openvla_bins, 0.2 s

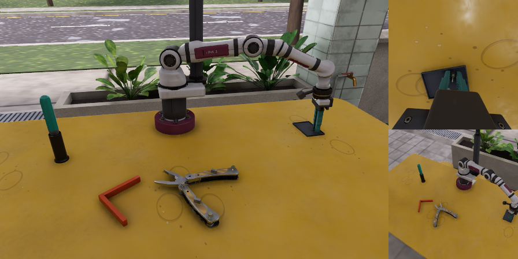R 498 -6 1116, 8 87 48, -6 49 -87, 15. Camera 548, 0 -88 -48

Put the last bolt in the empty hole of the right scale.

128 128 128 128 128 128 1
